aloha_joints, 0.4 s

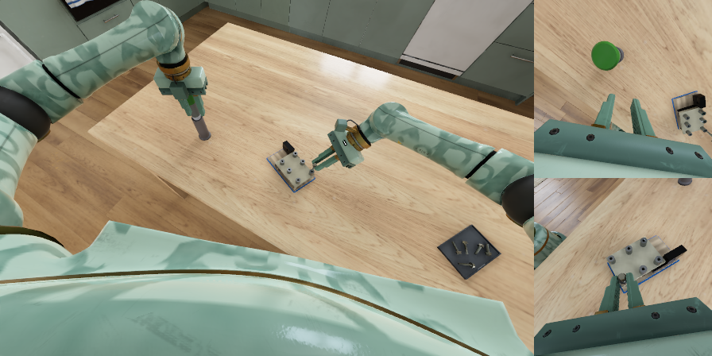R joints 66 33 -83 76 132 -76 -66, 463 -85 87, -26 61 -75, 90 44 4, 13. L joints 70 49 -63 93 113 -119 90, 510 301 191, 0 0 -100, 19 -98 0, 29. Torso joints 345. Base. Camera 126 12 601, 45 9 -89, 19 -98 0
[1.220, 0.854, -1.106, 1.620, 1.978, -2.070, 1.570, 0.26, 1.158, 0.575, -1.445, 1.333, 2.305, -1.329, -1.156, 0.12, 0.345, 0.000, 0.000, 0.000]

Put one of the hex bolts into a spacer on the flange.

[1.220, 0.853, -1.106, 1.617, 1.978, -2.070, 1.568, 0.26, 1.143, 0.564, -1.443, 1.316, 2.296, -1.322, -1.171, 0.03, 0.345, 0.000, 0.000, 0.000]
